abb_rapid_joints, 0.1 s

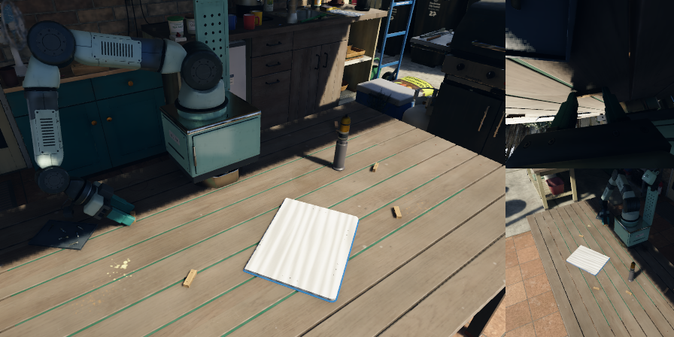R joints 104 71 23 102 -10 54 -151, 79 -327 19, 20 68 -71, -96 29 0, 46. Camera 930 -479 697, -69 47 -55, 56 83 1
MoveAbsJ [104.4,70.8,23.5,101.8,-10.4,54.3,-150.7], vmax, fine, tool0;
g_MoveTo 45.9;

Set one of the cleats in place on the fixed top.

MoveAbsJ [104.5,70.1,23.7,102.3,-10.3,54.6,-150.6], vmax, fine, tool0;
g_MoveTo 35.9;
